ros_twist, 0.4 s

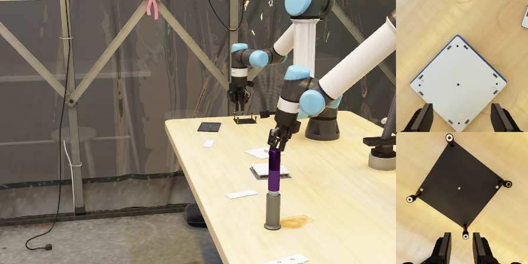R 364 -713 83, 0 -1 -100, -55 84 -1, 24. L 404 0 96, 16 -17 -97, -74 -67 0, 63. Camera 979 1712 656, -16 -95 -27, -99 17 -1

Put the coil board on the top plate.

right_twist: {linear: {x: 0.013, y: 0.024, z: -0.017}, angular: {x: 0.01, y: 0.01, z: 0.34}}
right_gripper: {position: 0.024}
left_twist: {linear: {x: 0.000, y: 0.000, z: 0.000}, angular: {x: 0.00, y: 0.00, z: 0.00}}
left_gripper: {position: 0.063}
